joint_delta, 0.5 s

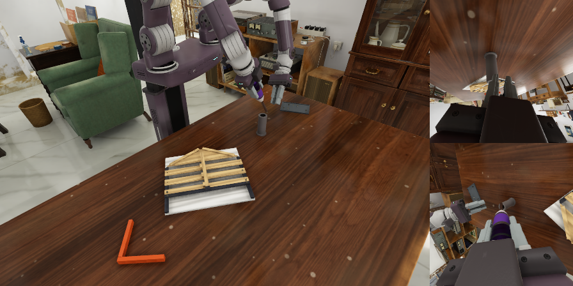R joints 8 15 34 98 53 43 -49, 450 -117 1037, 13 53 -83, 1 -84 -54, 35. L joints 4 48 24 93 75 41 0, 465 81 897, 9 -62 -78, 95 -17 25, 14. Torso joints 776. Base. Camera 753 -846 1423, -44 64 -63, 84 53 -5

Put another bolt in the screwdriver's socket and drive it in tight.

R505542437517220382762465 L522476554451451436178500 B500500500
